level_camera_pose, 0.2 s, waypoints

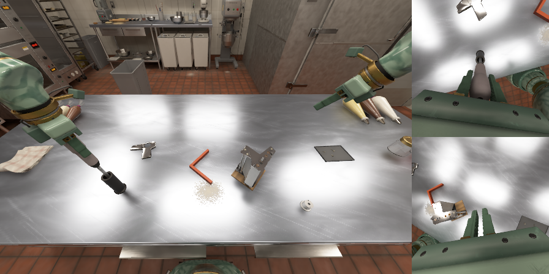R 392 264 404, -32 88 34, 79 5 61, 10. L -362 312 248, 0 100 -1, 85 -1 -52, 34. Base. Head 0 46. Camera 574, 0 72 69, 100 0 0
R598566351468588534579505561010 L410578312500600499585499448034 B500500500 E500500

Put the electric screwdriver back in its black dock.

L409585312500600499585499448024
